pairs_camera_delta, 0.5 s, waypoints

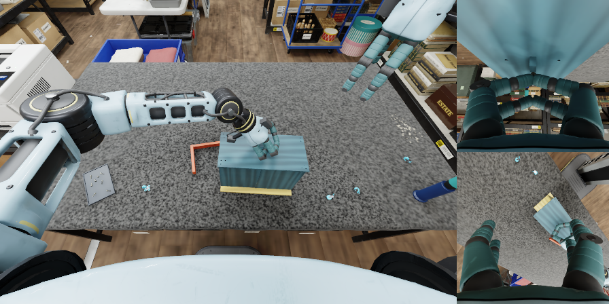R 292 -158 370, 0 52 85, -71 60 -37, 112, tips 19 -66 131, 19 66 131, -19 66 131, -19 -66 131. L 142 -17 566, 67 43 60, 6 -85 53, 0, tips 19 6 109, 19 -6 109, -19 -6 109, -19 6 109. Base. Head 0 58. Camera 1440, 0 -53 -85

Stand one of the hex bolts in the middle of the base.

R: position x=+0 y=+0 z=+0 thumb thumb_x=+0 thumb_y=+0 thumb_z=+0 index index_x=+0 index_y=+0 index_z=+0 | L: position x=+0 y=+2 z=+1 thumb thumb_x=+0 thumb_y=-4 thumb_z=-3 index index_x=+0 index_y=+6 index_z=-4 middle middle_x=+0 middle_y=+5 middle_z=-4 ring ring_x=+0 ring_y=-5 ring_z=-4 | base forward=+0 left=+0 turn_left=+0.0
